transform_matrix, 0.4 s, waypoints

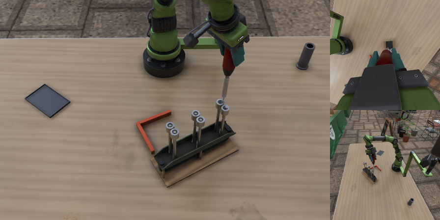R 371 185 375, -20 28 -94, 81 58 0, 38. Camera 1025 34 956, -63 -2 -78, -1 100 -2
matrix: -0.545 0.814 -0.199 0.371 0.766 0.581 0.276 0.185 0.340 -0.002 -0.940 0.375; gripper: 0.038

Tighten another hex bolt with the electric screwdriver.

matrix: -0.545 0.815 -0.199 0.383 0.766 0.580 0.277 0.168 0.341 -0.001 -0.940 0.371; gripper: 0.029
